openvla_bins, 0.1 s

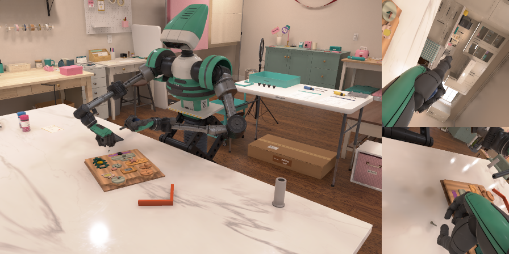R -425 106 1722, 4 94 32, 98 2 -18, 4, tips 17 34 106, 18 60 108, 6 44 74, -10 40 66, -21 39 59. L -281 -63 1476, -65 -66 -38, 46 -74 50, 0, tips 66 -95 79, 22 -38 75, 5 -37 74, -11 -31 68, -28 -40 72. Base. Camera 713, 2 -94 -34

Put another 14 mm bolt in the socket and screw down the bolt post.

128 131 130 128 128 128 8 128 128 128 128 128 128 128 128 128 128 128 128 128 128 128 128 128 128 128 128 128 0 128 128 128 128 128 128 128 128 128 128 128 128 128 128 128 128 128 128
